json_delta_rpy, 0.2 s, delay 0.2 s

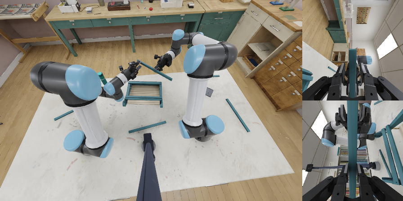R 479 -113 300, -71 71 0, 1 0 -100, 18. L 525 18 300, 71 -70 0, 0 0 100, 36. Camera -94 -7 847, 49 -6 -87, -11 -99 0

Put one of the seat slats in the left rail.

{"right": {"position": {"x": 0.0, "y": -0.1, "z": 0.0}, "grip": 0.00}, "left": {"position": {"x": 3.1, "y": -3.5, "z": 0.3}}}
